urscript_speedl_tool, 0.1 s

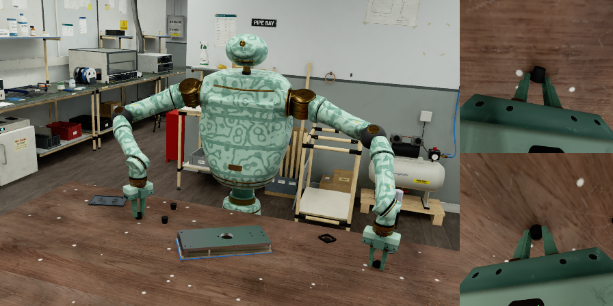R -325 731 1541, 0 100 0, 72 0 69, 23. L 531 738 1247, 0 100 0, 87 0 -49, 26. Base. Camera 1515, 2 29 96, 100 -5 0

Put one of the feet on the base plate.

speedl(in_tool([0.000, 0.000, -0.030, 0.00, 0.00, 0.00]), a=5) # right
rq_move(216) # right
speedl(in_tool([0.000, 0.000, 0.000, 0.00, 0.00, 0.00]), a=5) # left
rq_move(209) # left
set_base([0.000, 0.000, 0.00])
